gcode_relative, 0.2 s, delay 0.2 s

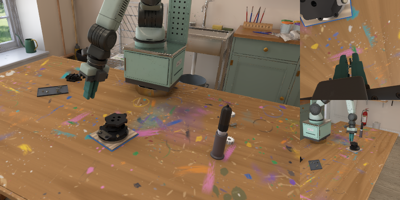R 441 -67 145, 13 -24 -96, 96 -22 19, 11. Camera 1057 463 545, -80 -37 -47, -43 90 3

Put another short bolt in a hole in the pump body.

G91 G1 X2.0 Y40.6 Z0.4 A-3.7 B2.0 C3.3 S0.0
